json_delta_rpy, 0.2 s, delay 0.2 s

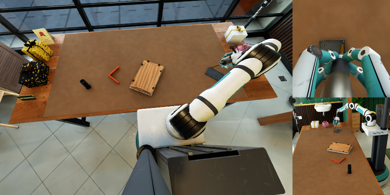R 538 -517 120, 31 29 -90, -9 -94 -33, 20, tips 0 -22 143, 17 -6 141, 10 12 140, -11 13 142, -19 -7 143. Base. Camera -1 177 837, 38 -4 -92, -10 -100 0

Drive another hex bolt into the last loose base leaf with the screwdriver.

{"arm": {"position": {"x": 12.1, "y": 6.5, "z": 4.3}, "rotation": {"roll": -4.3, "pitch": 5.9, "yaw": 2.4}, "grip": 0.03}}
